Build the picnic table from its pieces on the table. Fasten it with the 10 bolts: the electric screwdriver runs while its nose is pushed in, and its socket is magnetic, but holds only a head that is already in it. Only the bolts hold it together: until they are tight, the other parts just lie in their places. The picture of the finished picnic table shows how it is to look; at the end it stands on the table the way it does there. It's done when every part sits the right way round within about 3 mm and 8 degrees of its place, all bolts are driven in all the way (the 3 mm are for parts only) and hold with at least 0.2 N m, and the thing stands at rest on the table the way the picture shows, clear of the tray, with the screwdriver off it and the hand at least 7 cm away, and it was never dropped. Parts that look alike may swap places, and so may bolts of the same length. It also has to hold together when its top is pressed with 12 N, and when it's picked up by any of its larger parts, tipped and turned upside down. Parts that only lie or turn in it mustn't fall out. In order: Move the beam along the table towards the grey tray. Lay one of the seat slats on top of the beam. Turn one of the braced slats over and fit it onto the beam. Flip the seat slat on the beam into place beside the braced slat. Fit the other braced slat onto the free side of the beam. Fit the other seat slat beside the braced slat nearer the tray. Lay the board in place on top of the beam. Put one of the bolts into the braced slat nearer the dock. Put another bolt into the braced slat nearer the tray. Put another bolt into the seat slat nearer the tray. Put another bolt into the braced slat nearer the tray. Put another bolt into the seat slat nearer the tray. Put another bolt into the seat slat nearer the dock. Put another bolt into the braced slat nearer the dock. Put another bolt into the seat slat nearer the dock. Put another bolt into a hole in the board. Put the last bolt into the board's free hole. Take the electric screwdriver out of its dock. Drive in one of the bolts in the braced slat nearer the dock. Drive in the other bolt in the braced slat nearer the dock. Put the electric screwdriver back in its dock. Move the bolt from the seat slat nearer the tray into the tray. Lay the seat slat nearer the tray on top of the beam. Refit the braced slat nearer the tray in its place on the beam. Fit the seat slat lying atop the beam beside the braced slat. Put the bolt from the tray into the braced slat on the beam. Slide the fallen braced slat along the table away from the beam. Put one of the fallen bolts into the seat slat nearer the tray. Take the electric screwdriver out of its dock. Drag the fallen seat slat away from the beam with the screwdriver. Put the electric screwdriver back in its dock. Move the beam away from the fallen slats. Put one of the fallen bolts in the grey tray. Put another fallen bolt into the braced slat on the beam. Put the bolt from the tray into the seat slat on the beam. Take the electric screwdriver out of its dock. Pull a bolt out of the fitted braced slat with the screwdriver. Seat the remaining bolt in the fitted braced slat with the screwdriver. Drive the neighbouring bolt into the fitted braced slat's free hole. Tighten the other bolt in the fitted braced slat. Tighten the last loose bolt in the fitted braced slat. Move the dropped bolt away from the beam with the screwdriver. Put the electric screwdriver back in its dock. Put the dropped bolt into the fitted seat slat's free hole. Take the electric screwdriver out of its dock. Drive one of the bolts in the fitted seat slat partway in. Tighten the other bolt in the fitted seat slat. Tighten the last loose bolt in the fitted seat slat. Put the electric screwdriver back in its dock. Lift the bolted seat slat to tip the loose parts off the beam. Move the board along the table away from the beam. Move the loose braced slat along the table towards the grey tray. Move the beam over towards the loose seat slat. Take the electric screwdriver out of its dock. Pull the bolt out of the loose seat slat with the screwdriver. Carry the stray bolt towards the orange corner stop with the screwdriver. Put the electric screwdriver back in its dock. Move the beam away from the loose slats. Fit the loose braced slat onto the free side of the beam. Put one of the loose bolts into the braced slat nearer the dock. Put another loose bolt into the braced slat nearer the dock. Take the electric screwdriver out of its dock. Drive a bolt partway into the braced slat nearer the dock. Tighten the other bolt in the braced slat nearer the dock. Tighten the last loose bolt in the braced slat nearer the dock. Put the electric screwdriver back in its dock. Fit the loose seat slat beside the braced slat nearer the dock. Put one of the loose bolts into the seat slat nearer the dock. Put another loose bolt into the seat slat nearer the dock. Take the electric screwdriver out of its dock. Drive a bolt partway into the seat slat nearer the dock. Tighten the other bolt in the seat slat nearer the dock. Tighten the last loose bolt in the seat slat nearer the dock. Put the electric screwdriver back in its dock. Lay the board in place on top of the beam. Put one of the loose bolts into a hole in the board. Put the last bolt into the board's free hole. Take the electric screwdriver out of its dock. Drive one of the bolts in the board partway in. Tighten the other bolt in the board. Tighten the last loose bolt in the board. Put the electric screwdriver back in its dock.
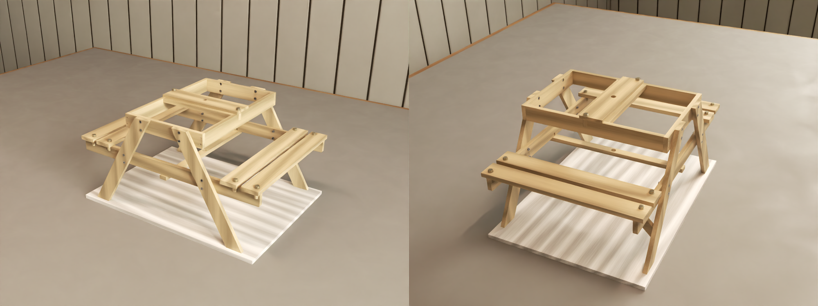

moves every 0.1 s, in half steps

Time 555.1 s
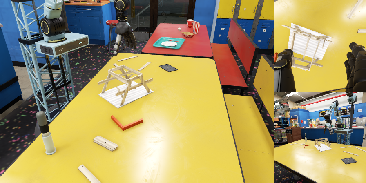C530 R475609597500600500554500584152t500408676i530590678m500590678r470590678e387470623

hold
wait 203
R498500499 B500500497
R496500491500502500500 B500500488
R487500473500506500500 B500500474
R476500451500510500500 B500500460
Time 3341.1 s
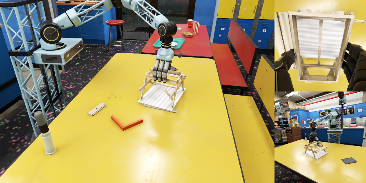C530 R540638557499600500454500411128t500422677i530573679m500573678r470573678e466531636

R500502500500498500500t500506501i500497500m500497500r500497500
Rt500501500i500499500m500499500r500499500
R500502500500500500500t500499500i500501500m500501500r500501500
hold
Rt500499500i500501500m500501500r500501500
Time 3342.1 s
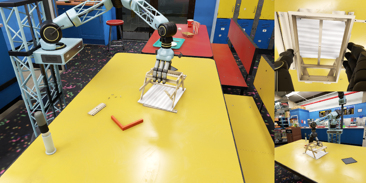C530 R540638557499600500455500411147t500414676i530582678m500584678r470583678e466531636

Ri500506500m500505500
hold
hold
hold
R500496500
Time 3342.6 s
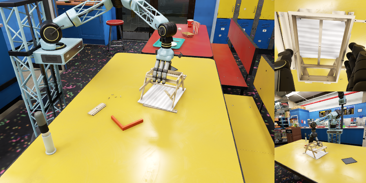C530 R540638557499600500455500411152t500409676i530589678m500589678r470589678e466531636

R500490500
R500480500
R499468502
R501458503
R502456501
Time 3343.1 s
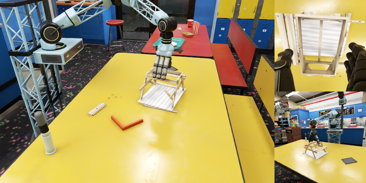C530 R541630557499600500455500411152t500409676i530589678m500589678r470589678e464528637

R500464500
R498474499
R498484499
hold
hold
hold
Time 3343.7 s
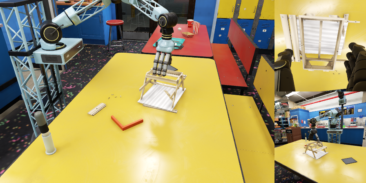C530 R540625557499600500455500411152t500409676i530589678m500589678r470589678e463524636

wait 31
Rr500501499
Rr500510496
Rt500499500i500501500m500501500r500521490
Ri500502500m500502500r500526487
Rt500499500r500521487
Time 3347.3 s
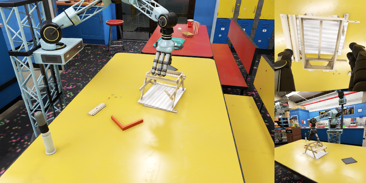C530 R540625557499600500455500411152t500408676i530590678m500590678r470608670e463524636

Rr500515488
Rr500505495
hold
Rr500505496
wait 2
Rr500505496
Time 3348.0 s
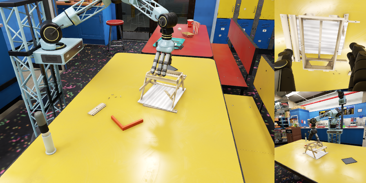C530 R540625557499600500455500411152t500408676i530591678m500591678r470620661e463524636

Rr500504496
hold
Rr500504496
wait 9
R498498499t500501500i500498500m500498500r500503497
R490498493500498500500t500505500i500495500m500494500
R480498482t500508500i500492500m500491500
R461496468500496500500t500510500i500490500m500490500r500504496e494486494
